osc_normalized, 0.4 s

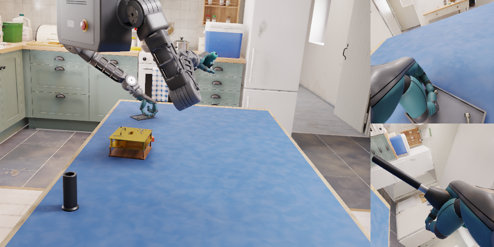R 571 -133 307, 76 -29 -58, 64 47 60, 0, tips 13 33 123, 19 38 120, 6 42 77, -10 38 74. L 455 193 3, -12 -28 -95, -78 62 -8, 0, tips 18 -38 106, 19 -51 108, 7 -44 69, -10 -40 61. Base. Camera -840 -1349 567, 69 67 -28, 71 -70 6

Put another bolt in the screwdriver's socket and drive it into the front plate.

[0.000, 0.000, 0.000, 0.000, 0.000, 0.000, 1.00, 0.000, 0.000, 0.000, 0.000, 0.000, 0.000, 0.000, 0.000, 0.000, 0.000, 0.000, 0.000, 0.003, 0.005, 0.116, 0.000, 0.000, 0.000, 1.00, 0.000, -0.006, -0.001, 0.000, 0.000, 0.000, 0.001, 0.000, -0.029, 0.000, -0.007, -0.013, 0.000, 0.000, 0.000]
